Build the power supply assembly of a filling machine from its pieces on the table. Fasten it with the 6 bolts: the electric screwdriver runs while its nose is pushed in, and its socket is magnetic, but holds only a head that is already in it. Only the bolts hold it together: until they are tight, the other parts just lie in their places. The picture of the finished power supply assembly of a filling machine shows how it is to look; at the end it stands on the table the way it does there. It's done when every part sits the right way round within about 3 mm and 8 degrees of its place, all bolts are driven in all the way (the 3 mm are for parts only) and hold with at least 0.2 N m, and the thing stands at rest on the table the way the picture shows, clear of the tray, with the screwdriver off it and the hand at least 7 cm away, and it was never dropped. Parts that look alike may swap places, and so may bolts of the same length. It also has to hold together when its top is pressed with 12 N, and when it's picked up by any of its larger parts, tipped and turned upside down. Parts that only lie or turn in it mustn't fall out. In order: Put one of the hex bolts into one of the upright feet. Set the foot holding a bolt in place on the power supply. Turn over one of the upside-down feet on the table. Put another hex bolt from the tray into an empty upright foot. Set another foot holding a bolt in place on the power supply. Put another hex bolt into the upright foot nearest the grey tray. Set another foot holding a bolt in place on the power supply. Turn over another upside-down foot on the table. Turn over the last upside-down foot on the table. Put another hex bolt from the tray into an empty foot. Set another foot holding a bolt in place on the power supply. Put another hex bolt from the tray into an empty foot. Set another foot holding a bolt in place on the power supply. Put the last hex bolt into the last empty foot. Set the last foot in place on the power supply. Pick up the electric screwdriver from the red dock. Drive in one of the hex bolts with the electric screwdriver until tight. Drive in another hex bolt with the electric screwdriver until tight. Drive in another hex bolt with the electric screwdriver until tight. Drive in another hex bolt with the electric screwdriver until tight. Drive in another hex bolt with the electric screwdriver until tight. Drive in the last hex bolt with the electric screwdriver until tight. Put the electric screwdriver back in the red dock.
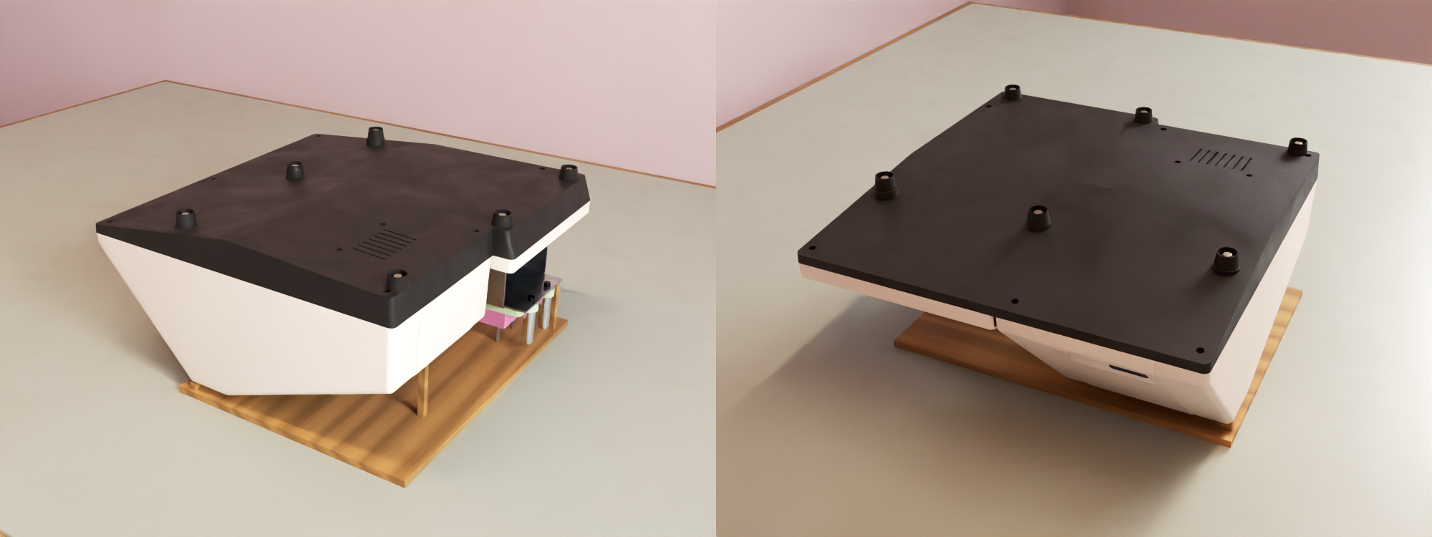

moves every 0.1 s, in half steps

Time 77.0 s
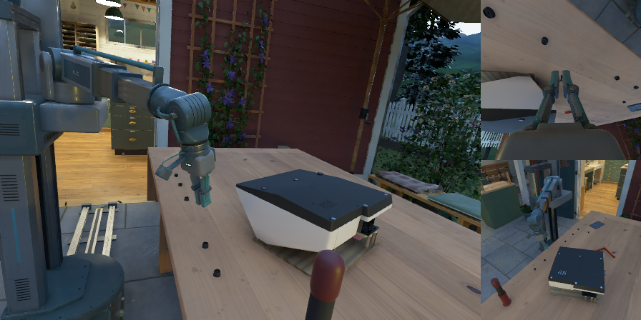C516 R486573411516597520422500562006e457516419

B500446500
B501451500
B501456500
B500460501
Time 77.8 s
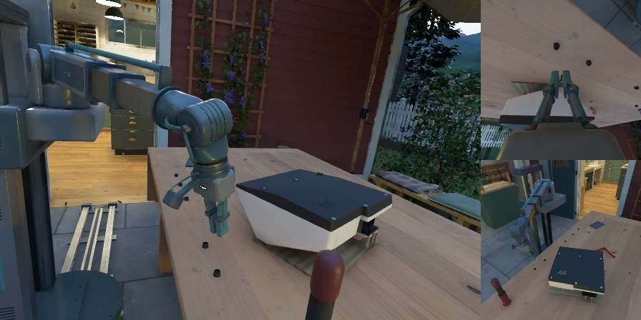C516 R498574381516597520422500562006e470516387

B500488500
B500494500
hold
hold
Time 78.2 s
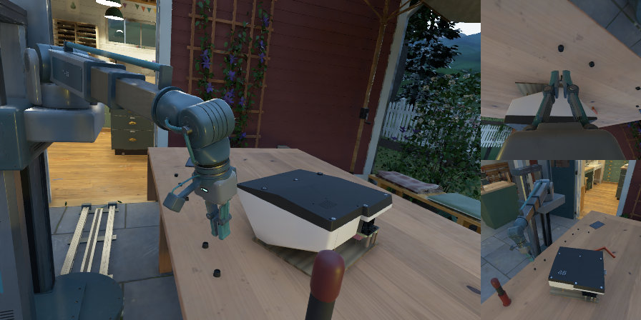C516 R499573379516597520422500562006e471516384

hold
hold
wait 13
R500502500
R498510499
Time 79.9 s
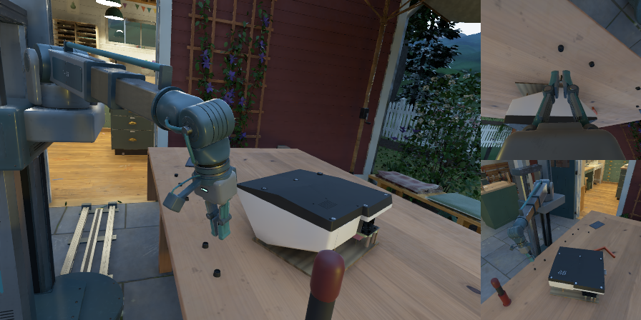C516 R499573379516597520422500562006e471516384

R497520498
R493538496
R494552494500502500500
R493554496
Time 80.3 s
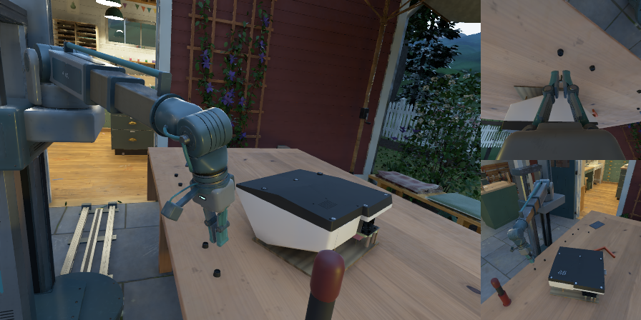C516 R498578378516597520422500562006e470520384

R495550497
R495536497
R497524498
hold
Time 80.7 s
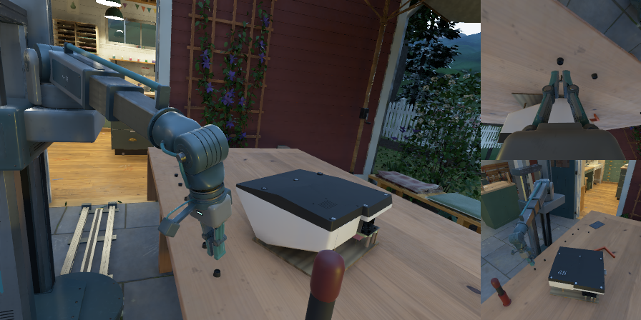C516 R497585378516597520422500563006e470526383

hold
hold
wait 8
R500502500
R500508500
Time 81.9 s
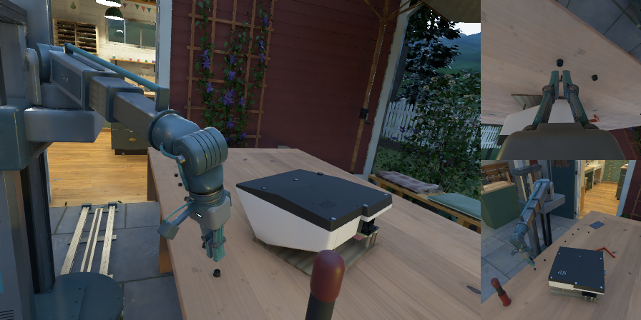C516 R497586378516597520422500563006e470526383

R501518498
R501526498
R502532497
R502530497
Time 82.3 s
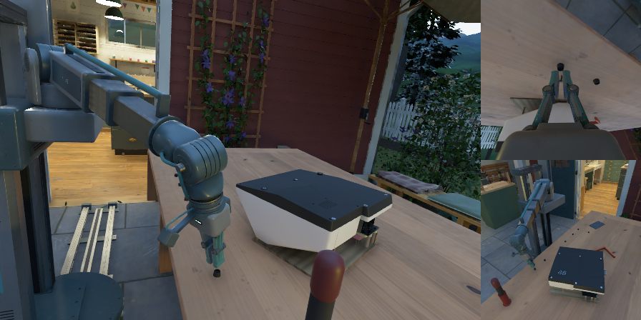C516 R497590378516597520422500563006e470529383

R501526498
R502522501
R502518501
R502512501
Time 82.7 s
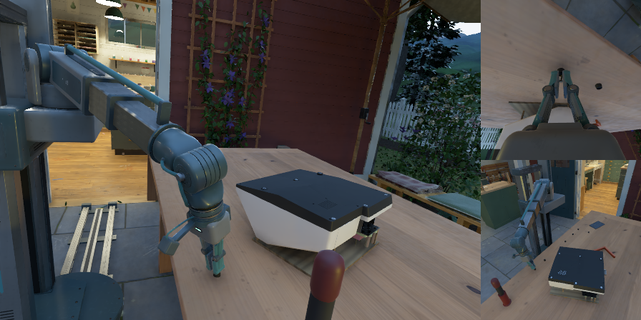C516 R497593378516597520422500563006e470533383

R501508498
hold
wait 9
R500502500
hold
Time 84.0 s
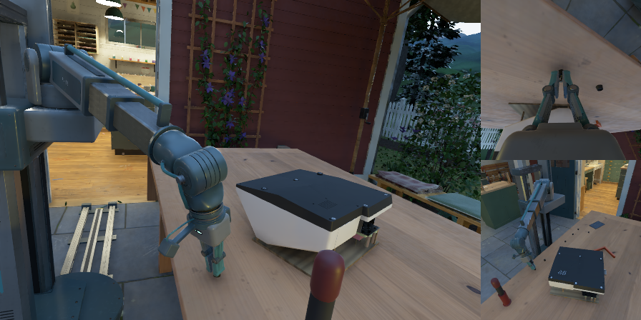C516 R497594377516597520422500563006e470534383

hold
R500502500
hold
R500502500
R500502500
hold
R501502503
R501502503
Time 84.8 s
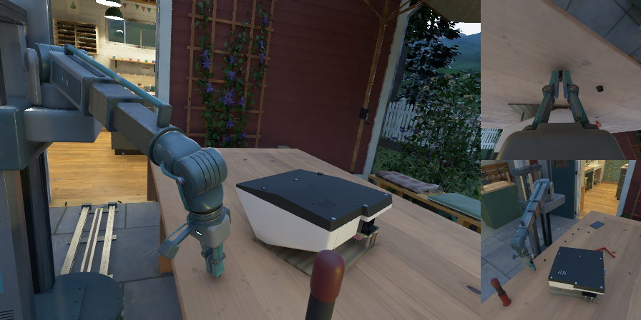C516 R497595377516597520422500563006e470534383

R499502502
R497504501
hold
R499502497
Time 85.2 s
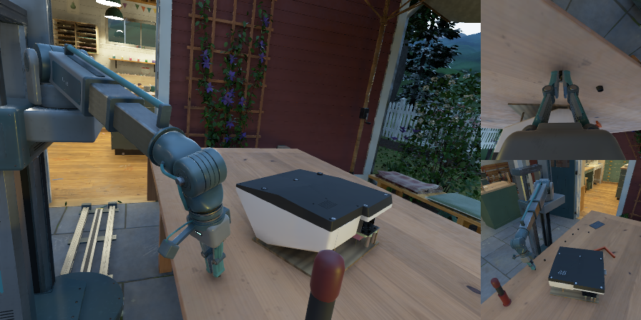C516 R497595378516597520422500563006e470534383

hold
R503502499
R502502501
hold
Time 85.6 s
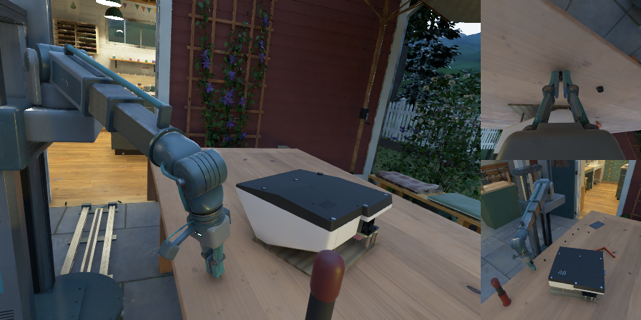C516 R498595377516597520422500563006e470535383

R500502500
R500502500
hold
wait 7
R500500500500502500520
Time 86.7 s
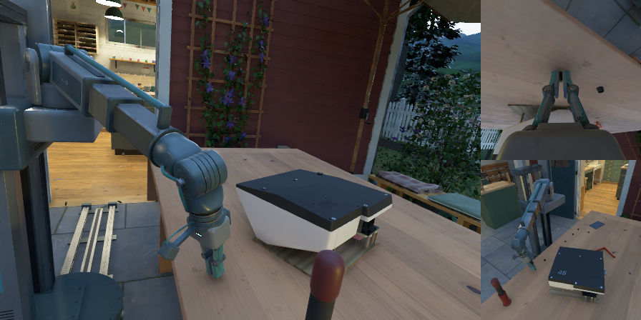C516 R498595378516597520422500563006e470535383

hold
hold
R500502500496500502500
R500502500493500505500
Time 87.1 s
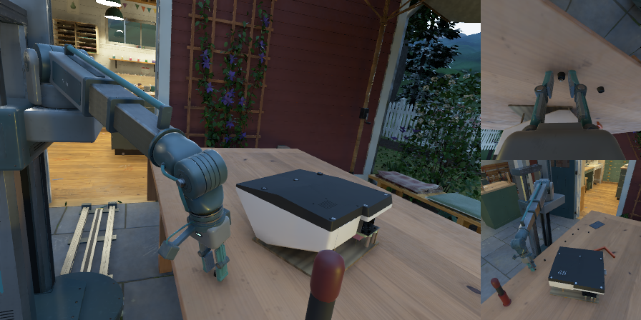C516 R498595377516597519423500564027e470535383

R501500503488500509500
R501500503483500513500
R502500504477500519500
R502500504472502523500
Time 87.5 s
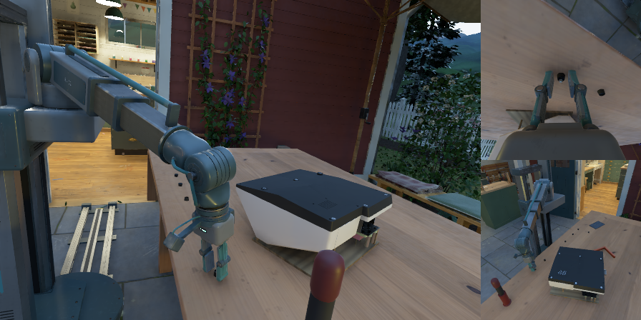C516 R498596378508599510423500564027e473534387

R502500504468502527500
R504500505465500528500
R504502505465500528500
R505502503469500526500
